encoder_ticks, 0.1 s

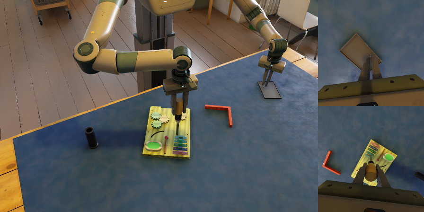R joints 59 44 -71 110 -112 94 73, 557 -234 956, 2 0 -100, -20 -98 0, 34. L joints 10 44 -24 103 41 -96 145, 460 419 785, -4 7 -100, -87 -49 0, 8. Torso joints 847. Base. Camera 1206 -673 1736, -64 34 -69, 47 88 0
2720,2547,1245,3295,768,3119,2879,34,2164,2549,1771,3216,2518,954,3699,8,847,0,0,2048

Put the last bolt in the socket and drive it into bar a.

2721,2547,1245,3296,769,3120,2880,0,2161,2544,1767,3211,2507,959,3703,9,848,0,0,2048
